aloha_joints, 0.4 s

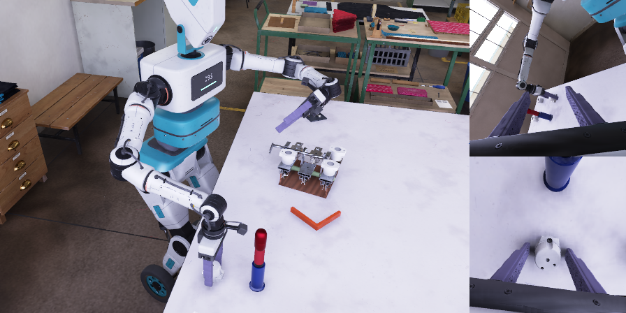R joints 64 61 -73 72 80 -80 -5, 494 -473 16, 0 -1 -100, 26 -97 0, 74. L joints 79 37 -75 79 -30 72 -129, 469 7 309, -31 -91 -29, -51 41 -75, 74. Torso joints 332. Base. Camera 1007 -1217 1041, -43 72 -55, 85 53 2
[1.383, 0.653, -1.303, 1.370, -0.527, 1.265, -2.252, 0.58, 1.118, 1.072, -1.281, 1.263, 1.398, -1.400, -0.086, 0.58, 0.332, 0.000, 0.000, 0.000]

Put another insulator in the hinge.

[1.383, 0.653, -1.303, 1.370, -0.527, 1.265, -2.252, 0.58, 1.118, 1.072, -1.281, 1.264, 1.398, -1.401, -0.086, 0.33, 0.332, 0.000, 0.000, 0.000]
